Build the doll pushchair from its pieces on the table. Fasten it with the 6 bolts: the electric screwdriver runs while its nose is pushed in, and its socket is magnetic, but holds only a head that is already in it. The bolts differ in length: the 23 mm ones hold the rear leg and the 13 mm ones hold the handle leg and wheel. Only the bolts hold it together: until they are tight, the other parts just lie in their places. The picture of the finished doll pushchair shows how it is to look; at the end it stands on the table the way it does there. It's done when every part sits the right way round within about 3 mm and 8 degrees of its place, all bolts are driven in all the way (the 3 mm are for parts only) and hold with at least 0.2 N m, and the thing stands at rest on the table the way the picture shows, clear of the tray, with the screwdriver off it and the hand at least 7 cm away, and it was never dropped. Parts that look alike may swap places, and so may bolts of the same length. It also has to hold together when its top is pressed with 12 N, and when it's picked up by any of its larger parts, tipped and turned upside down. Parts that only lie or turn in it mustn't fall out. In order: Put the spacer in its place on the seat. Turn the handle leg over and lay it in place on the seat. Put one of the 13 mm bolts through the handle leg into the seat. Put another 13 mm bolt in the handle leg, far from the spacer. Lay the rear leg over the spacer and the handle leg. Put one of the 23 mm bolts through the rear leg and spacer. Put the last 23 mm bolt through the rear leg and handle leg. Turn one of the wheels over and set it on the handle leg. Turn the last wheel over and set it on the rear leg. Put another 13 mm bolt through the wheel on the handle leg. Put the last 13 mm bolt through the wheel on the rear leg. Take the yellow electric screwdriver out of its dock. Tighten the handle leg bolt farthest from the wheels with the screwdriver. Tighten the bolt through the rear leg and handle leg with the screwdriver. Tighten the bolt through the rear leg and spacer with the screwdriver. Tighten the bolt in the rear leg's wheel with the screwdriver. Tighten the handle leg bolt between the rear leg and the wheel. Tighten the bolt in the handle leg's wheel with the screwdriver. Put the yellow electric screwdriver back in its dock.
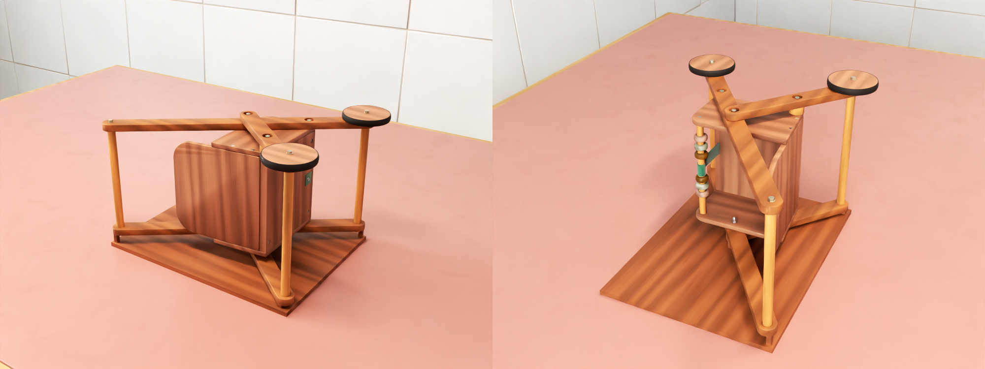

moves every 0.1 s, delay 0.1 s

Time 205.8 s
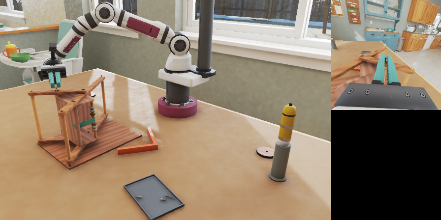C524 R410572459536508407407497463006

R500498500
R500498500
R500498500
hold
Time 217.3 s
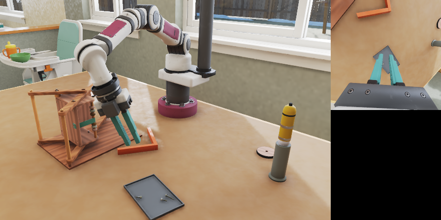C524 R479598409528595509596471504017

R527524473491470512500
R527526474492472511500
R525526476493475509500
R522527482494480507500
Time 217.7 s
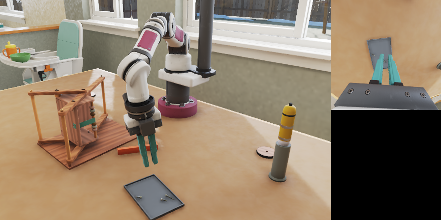C524 R491609398508599507587490548012

R517526487495486505500
R510522493496492503500
R505518497498496501500
R501512500
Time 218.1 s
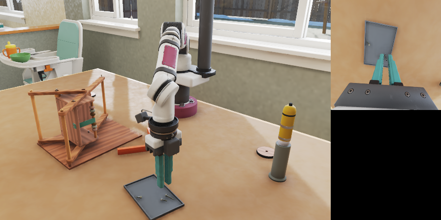C524 R497619394500600502577499564012

R500506500
hold
hold
hold
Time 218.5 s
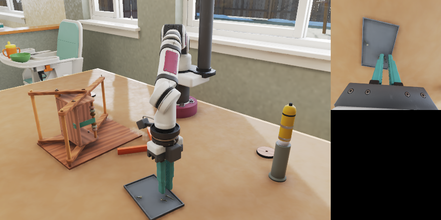C524 R497621393501600501577499564012

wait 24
R499501500500497500500
R499502499500493500500
R500503499500489500500
R500504499500487500500
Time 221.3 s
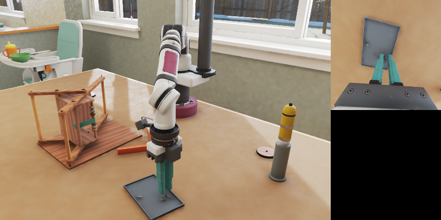C524 R497622393501600502572498569012

R500505499499490500500
R500505500499495500500
R500503500500498500500
R499502500
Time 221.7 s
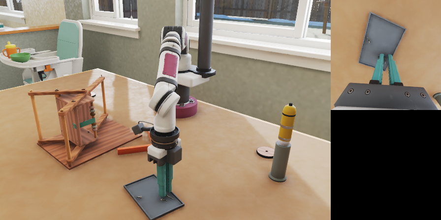C524 R497624393501600501563499578012

R499502499
R500503499
hold
R500503500500500501487
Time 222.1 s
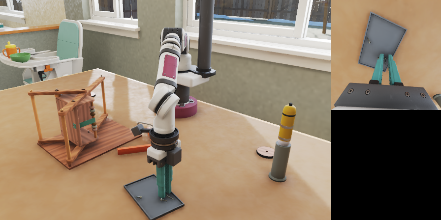C524 R497624393501600502563498578013

hold
hold
hold
hold
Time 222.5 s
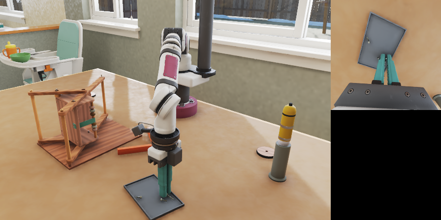C524 R497624393500600502563499578006

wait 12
R500501500
R501498500
R499493501
R496486504501500501500
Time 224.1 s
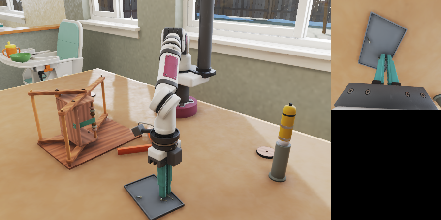C524 R497624393500600502563499578006

R490481510503500503500
R483478517507499506500
R475478523510498509500
R466478529512498512500
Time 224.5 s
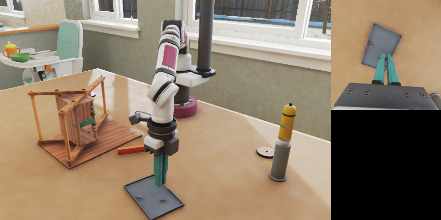C524 R491615398494600507562498578006

R461478534513498514500
R460477536514499514500
R460474536514499514500
R461471534514499515500
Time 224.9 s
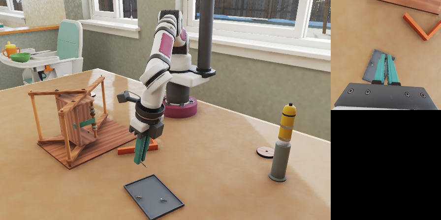C524 R473604413473593525561496579006

R462469532514500515500
R462467531514500515500
R462466530514500515500
R464464528513500516500
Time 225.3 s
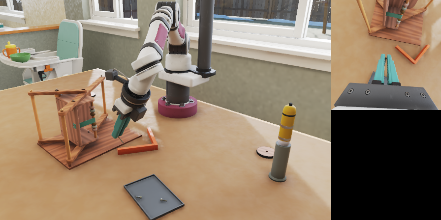C524 R457590426455580540561494579006

R466463528513501516500
R468460528513501516500
R469459527514501517500
R468460526514500519500
